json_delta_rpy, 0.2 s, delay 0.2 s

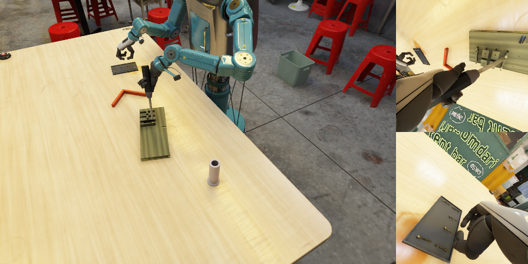R 505 -250 33, 4 -1 -100, 94 -34 4, 3, tips 17 33 107, 18 60 108, 6 44 74. L 608 260 178, 94 15 -31, 10 75 65, 0, tips 66 -96 78, 21 -33 75, 5 -30 66. Base. Camera 839 1181 833, -36 -61 -71, -87 50 1

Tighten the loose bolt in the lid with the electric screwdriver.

{}
